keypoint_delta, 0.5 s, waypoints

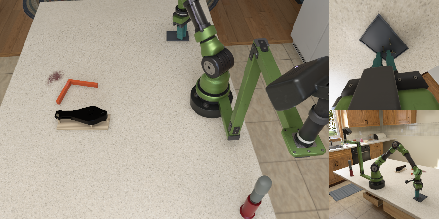R 86 866 1211, 0 100 0, 57 0 82, 15. Camera 891, 0 77 64, 100 0 0

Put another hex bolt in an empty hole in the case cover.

R500506500
